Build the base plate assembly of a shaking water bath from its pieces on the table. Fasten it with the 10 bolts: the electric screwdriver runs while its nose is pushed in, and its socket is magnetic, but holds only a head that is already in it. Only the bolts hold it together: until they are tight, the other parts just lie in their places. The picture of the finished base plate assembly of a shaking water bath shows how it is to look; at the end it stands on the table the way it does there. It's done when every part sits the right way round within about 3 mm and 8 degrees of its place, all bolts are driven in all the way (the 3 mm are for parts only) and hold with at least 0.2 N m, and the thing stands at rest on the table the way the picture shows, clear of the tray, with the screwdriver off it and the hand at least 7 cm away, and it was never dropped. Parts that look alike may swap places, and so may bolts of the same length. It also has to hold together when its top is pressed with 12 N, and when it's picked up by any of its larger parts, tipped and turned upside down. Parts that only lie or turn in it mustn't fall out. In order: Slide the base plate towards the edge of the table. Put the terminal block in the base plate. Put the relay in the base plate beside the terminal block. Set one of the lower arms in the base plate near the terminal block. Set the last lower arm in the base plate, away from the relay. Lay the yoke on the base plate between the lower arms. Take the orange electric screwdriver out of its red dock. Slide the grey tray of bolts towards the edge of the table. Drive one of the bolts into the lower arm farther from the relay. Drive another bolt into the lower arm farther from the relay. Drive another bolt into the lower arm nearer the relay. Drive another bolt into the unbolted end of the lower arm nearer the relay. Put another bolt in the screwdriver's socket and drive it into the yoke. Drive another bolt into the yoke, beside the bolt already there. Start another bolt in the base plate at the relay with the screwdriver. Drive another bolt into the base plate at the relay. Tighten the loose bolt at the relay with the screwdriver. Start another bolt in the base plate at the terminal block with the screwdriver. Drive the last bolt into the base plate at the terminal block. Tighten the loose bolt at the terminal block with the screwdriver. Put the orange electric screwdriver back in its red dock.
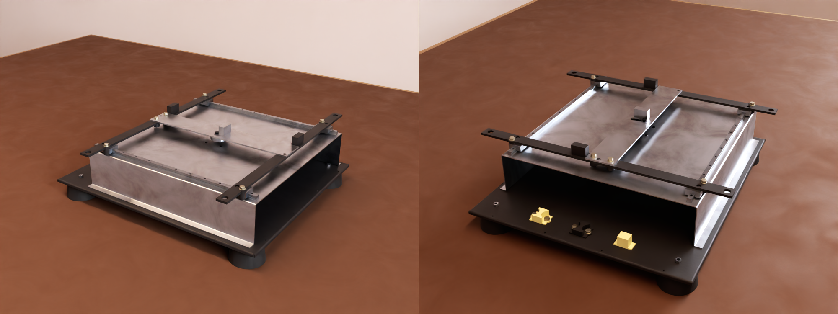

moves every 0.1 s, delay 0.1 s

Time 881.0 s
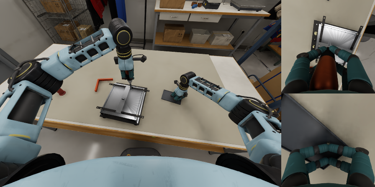C556 R573663345502600496594500534000t518495608i519506608m481506609r481494609e600585279 L485595335503600508499508400004t521510628i519489629m481498629r481508630e417559299 E500555

R501505498 L502499466
R501504498t500501500i500497499m500496497r500505497 L501498477
Ri500498500m500496498
R500502497
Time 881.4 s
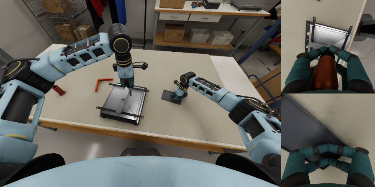C556 R573663344502600496594500534000t518495607i519505606m481506608r481494608e600585279 L485594325502600507499507400004t521510628i519489629m481498629r481508630e414557298 E500555

hold
R501502498
R501501498
R500500498
